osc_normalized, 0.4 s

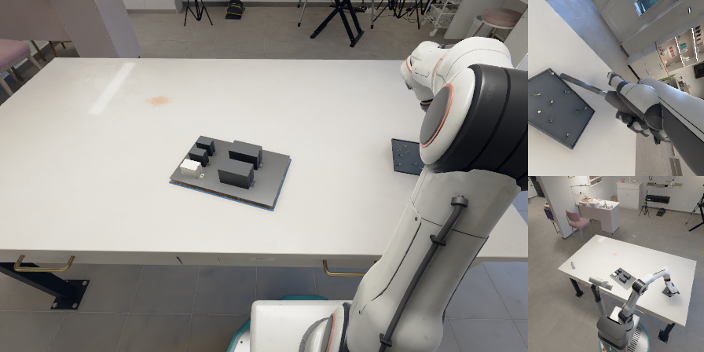R 476 -311 57, -33 11 -94, -24 -97 -3, 0, tips 93 135 113, 30 49 104, 8 46 83, -16 49 83, -40 55 68. Base. Head 0 50. Camera 18 155 592, 64 0 -77, 0 -100 0

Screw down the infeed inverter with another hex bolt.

[0.101, 0.282, -0.259, -0.112, -0.278, -0.481, 1.00, 0.000, 0.000, 0.000, 0.000, 0.000, 0.000, 0.000, 0.000, 0.000, 0.000, 0.000, 0.000, 0.000, 0.000, 0.000, 0.000, 0.000, 0.000, 0.000, 0.000]
